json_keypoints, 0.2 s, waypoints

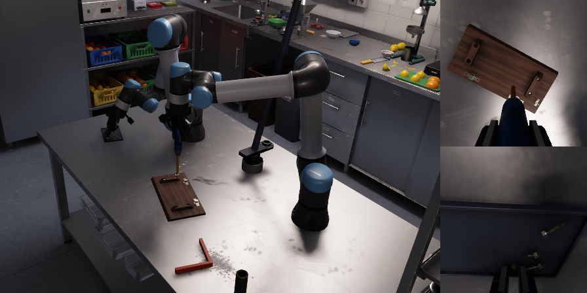R 429 -638 793, 48 -13 -87, 26 97 0, 10. L 388 -50 1031, 2 0 -100, 18 -98 0, 32. Camera 1267 1269 1892, -56 -67 -50, -79 62 5
{"right": {"points": [370.6, -622.3, 896.5, 424.7, -652.1, 792.5, 432.4, -623.1, 792.5]}, "left": {"points": [386.3, -50.0, 1151.3, 392.9, -75.6, 1031.3, 383.6, -24.0, 1031.2]}}

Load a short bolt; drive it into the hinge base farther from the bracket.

{"right": {"points": [370.5, -622.2, 895.5, 424.7, -652.1, 791.5, 432.4, -623.1, 791.5]}, "left": {"points": [386.3, -49.9, 1152.2, 392.0, -70.8, 1032.2, 384.5, -28.9, 1032.1]}}
